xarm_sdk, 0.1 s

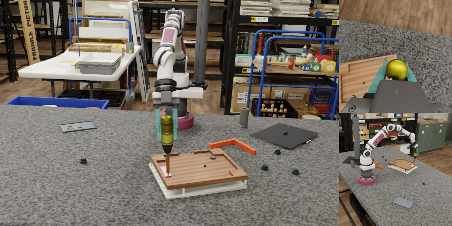R 589 -13 180, 45 9 -89, 9 -99 -5, 36. Camera 1596 27 608, -94 -3 -33, -5 100 4
arm.set_servo_cartesian([588.9, -12.7, 180.4, -176.6, -27.4, 3.8])
arm.set_gripper_position(387)

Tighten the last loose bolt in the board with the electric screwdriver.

arm.set_servo_cartesian([589.0, -12.6, 180.4, -176.6, -27.4, 3.8])
arm.set_gripper_position(5)
